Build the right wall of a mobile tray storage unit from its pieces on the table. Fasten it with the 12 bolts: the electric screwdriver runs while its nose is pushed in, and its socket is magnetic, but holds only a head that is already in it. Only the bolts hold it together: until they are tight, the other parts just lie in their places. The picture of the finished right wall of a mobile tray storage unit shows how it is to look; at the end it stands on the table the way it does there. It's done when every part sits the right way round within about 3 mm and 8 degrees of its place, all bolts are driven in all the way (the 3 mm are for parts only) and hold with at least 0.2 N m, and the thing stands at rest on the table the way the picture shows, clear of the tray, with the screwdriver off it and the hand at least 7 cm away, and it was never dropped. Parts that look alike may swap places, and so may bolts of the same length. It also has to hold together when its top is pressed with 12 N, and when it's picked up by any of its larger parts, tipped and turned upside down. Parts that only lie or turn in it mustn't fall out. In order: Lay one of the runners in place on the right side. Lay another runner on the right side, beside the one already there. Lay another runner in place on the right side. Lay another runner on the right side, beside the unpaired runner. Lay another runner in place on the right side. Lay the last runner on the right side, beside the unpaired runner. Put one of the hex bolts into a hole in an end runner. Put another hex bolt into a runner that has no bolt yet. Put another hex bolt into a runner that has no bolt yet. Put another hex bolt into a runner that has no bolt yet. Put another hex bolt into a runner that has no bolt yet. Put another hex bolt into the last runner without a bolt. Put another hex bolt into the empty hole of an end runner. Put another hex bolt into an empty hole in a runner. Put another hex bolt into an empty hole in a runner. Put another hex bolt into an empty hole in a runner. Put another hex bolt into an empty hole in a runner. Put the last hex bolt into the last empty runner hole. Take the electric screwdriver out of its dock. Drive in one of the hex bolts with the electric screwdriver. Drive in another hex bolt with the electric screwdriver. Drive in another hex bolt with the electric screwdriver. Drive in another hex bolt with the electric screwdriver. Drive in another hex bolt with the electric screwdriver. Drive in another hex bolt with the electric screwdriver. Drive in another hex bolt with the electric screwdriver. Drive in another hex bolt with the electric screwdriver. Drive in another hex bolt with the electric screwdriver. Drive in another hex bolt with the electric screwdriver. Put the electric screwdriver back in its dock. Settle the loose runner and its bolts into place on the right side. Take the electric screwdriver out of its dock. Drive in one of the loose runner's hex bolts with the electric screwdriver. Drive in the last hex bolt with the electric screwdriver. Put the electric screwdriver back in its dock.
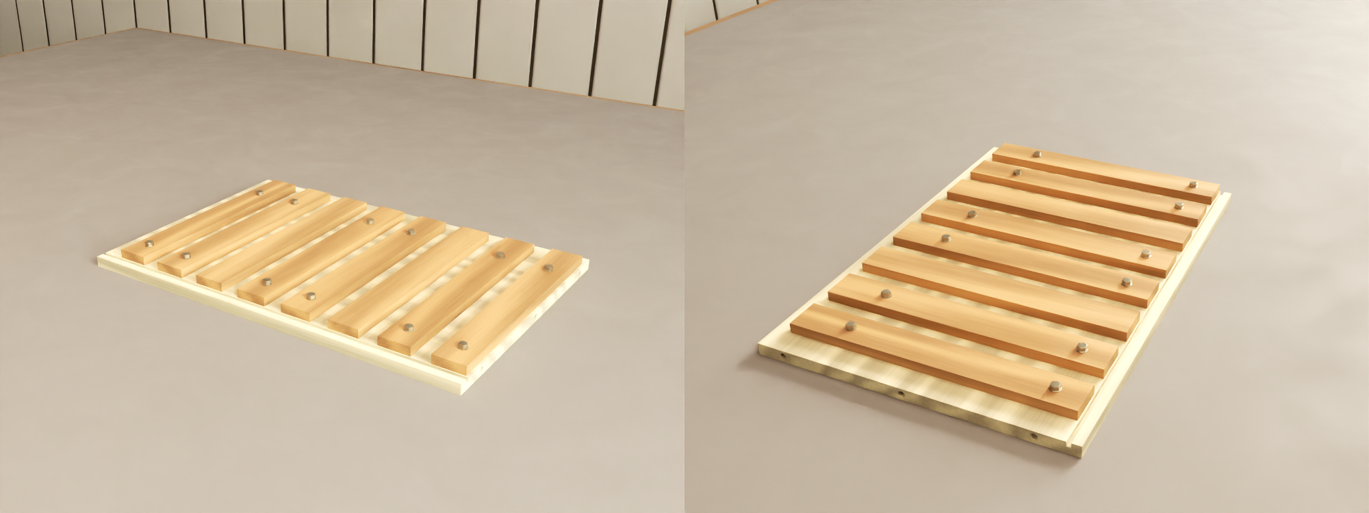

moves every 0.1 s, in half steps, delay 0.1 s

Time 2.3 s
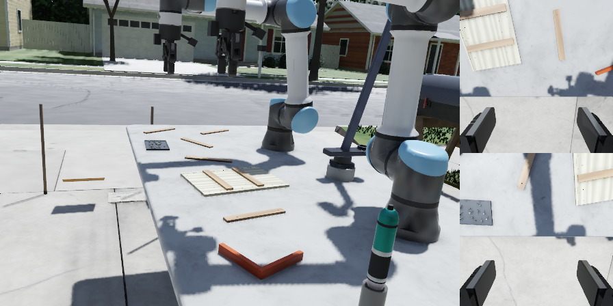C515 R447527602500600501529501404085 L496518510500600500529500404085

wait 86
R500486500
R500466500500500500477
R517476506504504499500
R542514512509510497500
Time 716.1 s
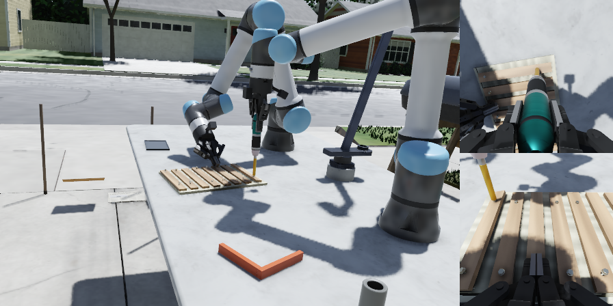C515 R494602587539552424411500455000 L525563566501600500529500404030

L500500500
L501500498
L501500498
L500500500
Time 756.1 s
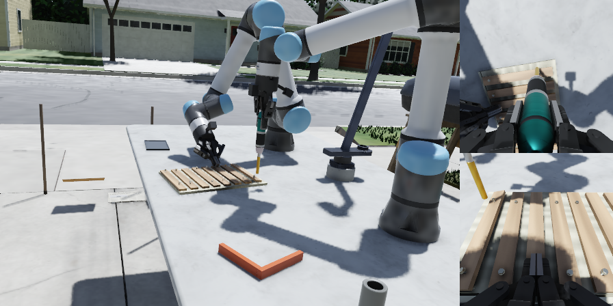C515 R494602587538552424411500455000 L529561568498600500529501404030

L500504500
L500504500
hold
hold
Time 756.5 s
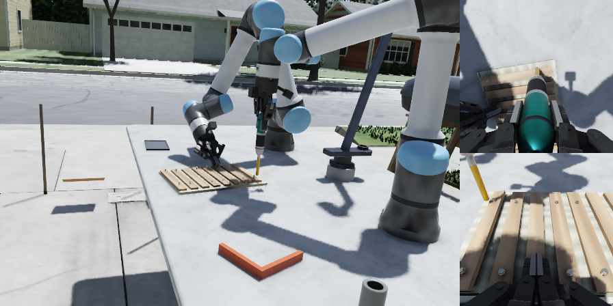C515 R494602587538552424411500455000 L529562568498600500529501404030

hold
hold
hold
hold
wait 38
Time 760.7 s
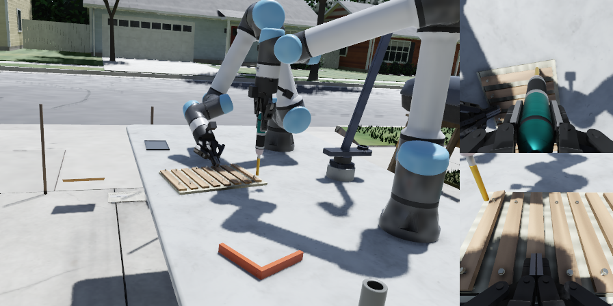C515 R494602587538552424411500455000 L529562568498600500529501404030

hold
hold
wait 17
L500500500
L498502499
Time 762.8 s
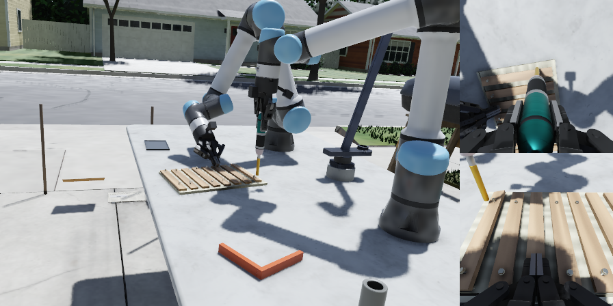C515 R494602587538552424411500455000 L529562568498600500529501404030

L496502499
L497500497
L497500497
L496500499
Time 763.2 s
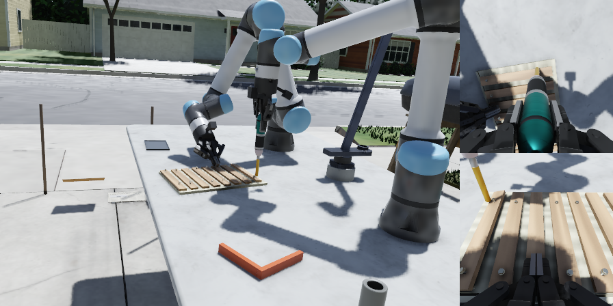C515 R494602587538552424411500455000 L529563568498600500529501404030

L496498499
L496498499
L496498499
hold
